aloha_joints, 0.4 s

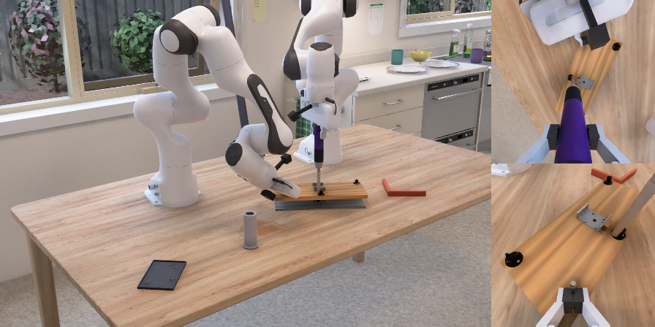R joints -25 20 47 153 92 33 15, 370 -125 68, -7 76 -64, 100 9 0, 2. L joints 30 3 16 126 0 51 -58, 430 -29 265, 0 -1 -100, -97 26 0, 30. Camera 1762 -1279 768, -77 55 -31, 59 81 -2
[0.530, 0.045, 0.280, 2.200, -0.004, 0.892, -1.020, 0.38, -0.432, 0.355, 0.821, 2.673, 1.605, 0.582, 0.266, 0.02]

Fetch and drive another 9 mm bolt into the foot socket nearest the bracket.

[0.530, 0.054, 0.280, 2.205, -0.006, 0.879, -1.019, 0.00, -0.428, 0.368, 0.817, 2.669, 1.610, 0.573, 0.257, 0.00]
